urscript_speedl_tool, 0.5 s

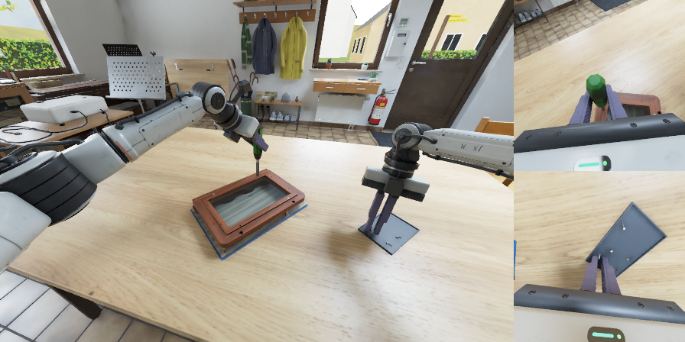R 327 417 345, -14 97 -22, 86 0 -51, 10. L 11 268 567, 45 70 55, 77 0 -64, 30. Base. Camera 437, 0 55 84, 100 0 0

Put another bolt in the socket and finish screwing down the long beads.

speedl(in_tool([0.001, 0.000, 0.004, 0.00, 0.00, 0.00]), a=5) # right
rq_move(235) # right
speedl(in_tool([0.001, 0.000, -0.001, 0.00, 0.00, 0.00]), a=5) # left
rq_move(255) # left
set_base([0.000, 0.000, 0.000])
